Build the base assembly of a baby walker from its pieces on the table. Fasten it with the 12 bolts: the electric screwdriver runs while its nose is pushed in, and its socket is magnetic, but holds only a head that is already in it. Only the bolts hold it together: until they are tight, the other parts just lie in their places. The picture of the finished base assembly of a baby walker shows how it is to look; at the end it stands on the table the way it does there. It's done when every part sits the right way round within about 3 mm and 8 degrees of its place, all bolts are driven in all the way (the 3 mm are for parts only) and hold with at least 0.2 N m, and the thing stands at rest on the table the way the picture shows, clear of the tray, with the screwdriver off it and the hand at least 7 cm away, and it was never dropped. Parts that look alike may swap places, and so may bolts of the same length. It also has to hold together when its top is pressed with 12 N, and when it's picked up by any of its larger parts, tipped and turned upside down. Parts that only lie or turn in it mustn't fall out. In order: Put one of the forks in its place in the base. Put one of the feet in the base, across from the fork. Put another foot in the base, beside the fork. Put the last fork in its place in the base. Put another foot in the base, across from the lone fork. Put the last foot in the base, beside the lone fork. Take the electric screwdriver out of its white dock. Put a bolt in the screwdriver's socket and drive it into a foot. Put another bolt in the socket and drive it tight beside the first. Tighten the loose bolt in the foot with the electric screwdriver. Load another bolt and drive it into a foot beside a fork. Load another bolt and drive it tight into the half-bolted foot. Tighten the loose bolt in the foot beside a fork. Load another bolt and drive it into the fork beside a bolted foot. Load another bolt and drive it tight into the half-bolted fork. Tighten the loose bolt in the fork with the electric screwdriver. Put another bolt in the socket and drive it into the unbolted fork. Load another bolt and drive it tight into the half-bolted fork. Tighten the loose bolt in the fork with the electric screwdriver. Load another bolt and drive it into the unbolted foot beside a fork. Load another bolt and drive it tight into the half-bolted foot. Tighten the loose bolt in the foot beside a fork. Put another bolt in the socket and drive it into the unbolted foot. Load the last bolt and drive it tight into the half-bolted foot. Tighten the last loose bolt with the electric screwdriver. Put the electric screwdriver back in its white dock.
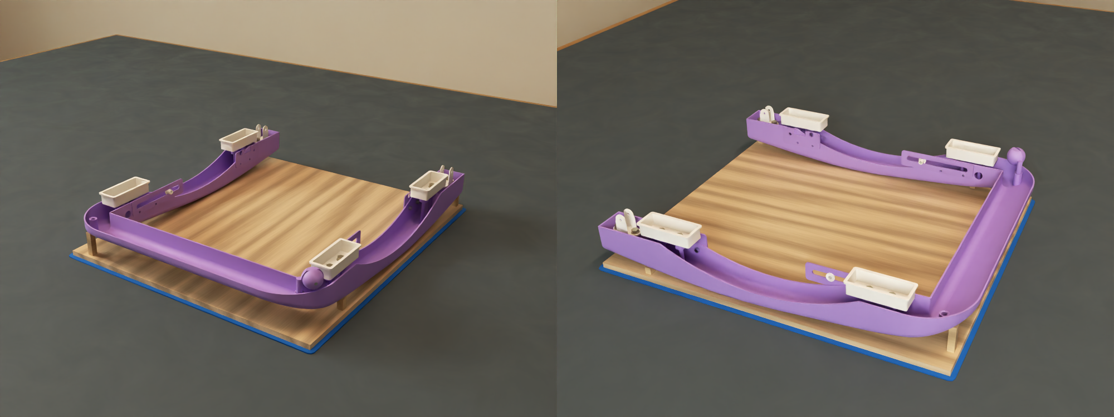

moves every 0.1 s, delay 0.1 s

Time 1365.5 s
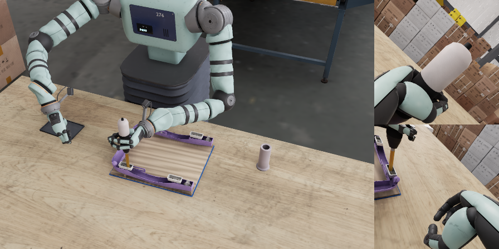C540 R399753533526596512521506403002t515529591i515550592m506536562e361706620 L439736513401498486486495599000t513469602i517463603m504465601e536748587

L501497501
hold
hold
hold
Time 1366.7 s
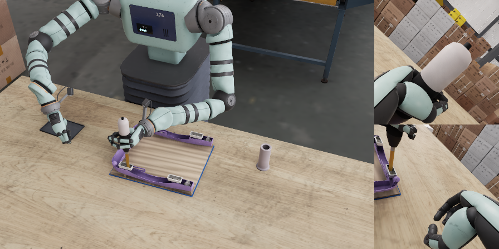C540 R399753533526596512521506403002t515529591i515550592m506536562e361706621 L440735513401499486486495599000t513469602i517463603m504465601e537748586

hold
hold
hold
hold
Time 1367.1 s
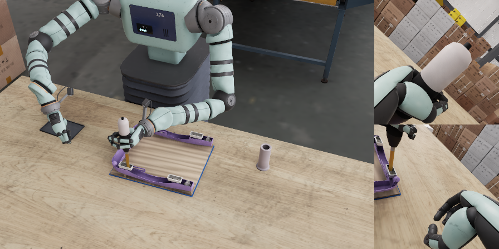C540 R399753533526596512521506403002t515529591i515550592m506536562e361706621 L440735513401499486486495599000t513469602i517463603m504465601e537748586

Li497521486
hold
hold
hold
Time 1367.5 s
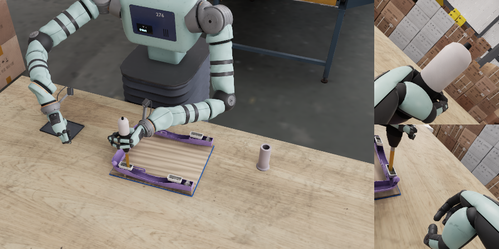C540 R399753533526596512521506403002t515529591i515550592m506536562e361706621 L440735513401499486486495599000t513469602i517463603m504465601e537748586

hold
hold
hold
hold
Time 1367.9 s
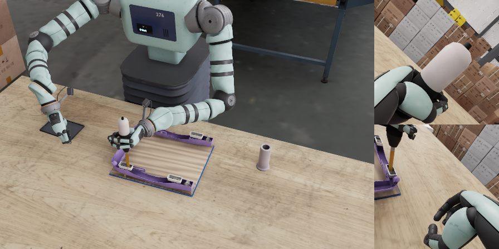C540 R399753533526596512521506403002t515529591i515550592m506536562e361706621 L440735513401499486486495599000t513469602i517463603m504465601e537748586

hold
hold
hold
hold
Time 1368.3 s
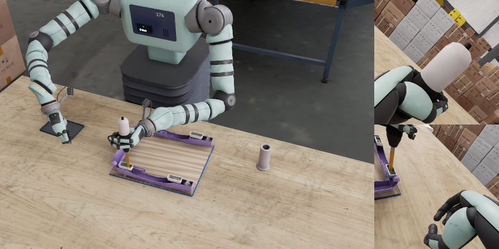C540 R399753533526596512521506403002t515529591i515550592m506536562e361706621 L440735513401499486486495599000t513469602i517463603m504465601e537748586

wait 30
L500498501
L500497501
L501495501
L501492501
L501488501
L501487502
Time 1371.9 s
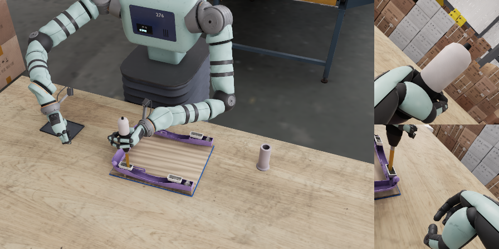C540 R399753533526596512521506403002t515529591i515550592m506536562e361706621 L440734513401498486486494599000t513469602i517463603m504465601e537748586

L504487502500499499500e505496494
L510488502500497499500
L521490502500495499500
L531491503500493500500
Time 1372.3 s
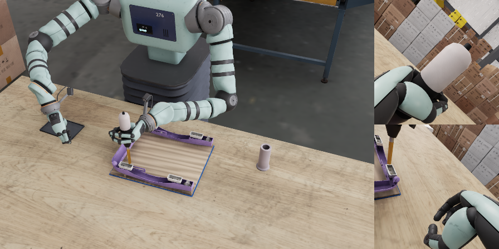C540 R399753533526596512521506403002t515529591i515550592m506536562e361706621 L443729514402499483483494598000t513469602i517463603m504465601e541748586

L540492504500491500500e520505518
L547492503500489500500
L549492503500488500500e521504524
L548493505500488500500
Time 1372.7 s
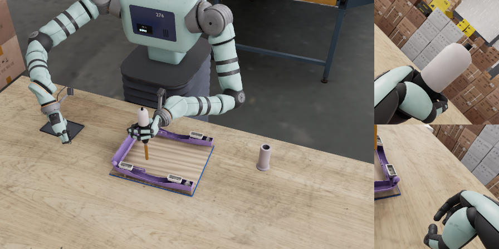C540 R399753533526596512521506403002t515529591i515550592m506536562e361706621 L459726514404499471471494595000t513469602i517463603m504465601e548750594

L548493505499488500500
L548493505499488500500e517501524
L548492504500488500500
L548491503500488500500
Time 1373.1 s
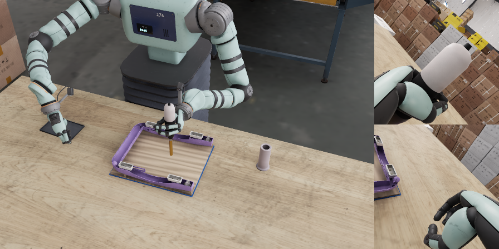C540 R399753533526596512521506403002t515529591i515550592m506536562e361706621 L481724516411499454454495589000t513469602i517463603m504465601e557750605

L549492503500488499500
L548492503500488500500e513497520
L548492502500487500500
L548491502500487500500e510496517
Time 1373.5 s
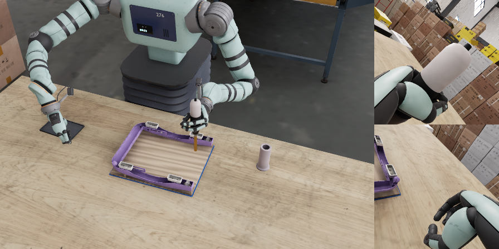C540 R399753533526596512521506403002t515529591i515550592m506536562e361706621 L505721516422499438438494578000t513469602i517463603m504465601e565749618

L547491502500488500500
L548491502500488500500
L549492503500487499500t506482493e508496515
L549493504500487499500
